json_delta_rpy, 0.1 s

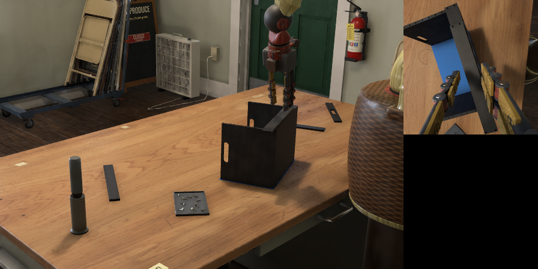R 426 106 263, 12 -27 -96, -99 -12 -8, 40. Base. Camera -638 1502 778, 67 -66 -34, -70 -71 1

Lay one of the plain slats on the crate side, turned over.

{"arm": {"position": {"x": -4.6, "y": 12.2, "z": 1.3}, "rotation": {"roll": -3.6, "pitch": -3.8, "yaw": -4.0}}}
